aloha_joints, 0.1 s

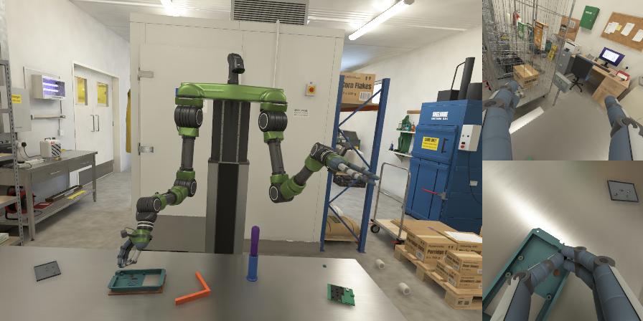R joints 15 -2 100 11 -63 108, 524 -387 843, 17 -51 -84, -74 -63 24, 0, tips 0 -7 144, 12 7 146, -12 7 146. L joints 25 15 126 30 -61 91, 637 464 1252, 75 60 -29, 66 -73 19, 126, tips 0 75 146, 12 -74 147, -12 -74 147. Torso joints 673. Base. Camera 1473 0 1433, -98 5 -17, 4 100 6
[0.441, 0.256, 2.203, 0.523, -1.059, 1.595, 1.00, 0.000, 0.075, 0.146, 0.012, -0.074, 0.147, -0.012, -0.074, 0.147, 0.267, -0.041, 1.750, 0.197, -1.094, 1.884, 0.00, 0.000, -0.007, 0.144, 0.012, 0.007, 0.146, -0.012, 0.007, 0.146, 0.673, 0.000, 0.000, 0.000]

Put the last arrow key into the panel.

[0.441, 0.256, 2.203, 0.523, -1.059, 1.595, 1.00, 0.000, 0.075, 0.145, 0.012, -0.074, 0.147, -0.012, -0.074, 0.147, 0.284, -0.020, 1.730, 0.223, -1.096, 2.064, 0.00, 0.000, -0.006, 0.144, 0.012, 0.006, 0.145, -0.012, 0.007, 0.145, 0.673, 0.000, 0.000, 0.000]
